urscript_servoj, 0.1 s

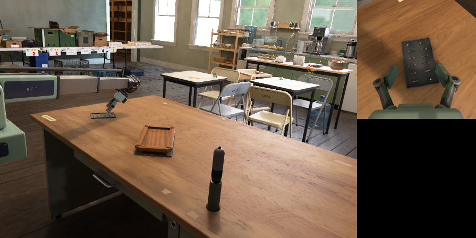R joints -22 83 247 248 34 -108 57, 802 430 49, -57 35 -74, 53 85 0, 88. Torso joints 610. Base. Camera -147 -1109 578, 68 66 -31, 71 -70 6
servoj([-0.3763, 1.4424, 0.247, 0.248, 0.5994, -1.8767, 0.9968])
rq_move(20)
set_torso([0.610])
set_base([0.000, 0.000, 0.0000])

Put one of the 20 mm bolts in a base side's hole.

servoj([-0.3632, 1.4372, 0.235, 0.236, 0.6719, -1.8009, 1.1153])
rq_move(99)
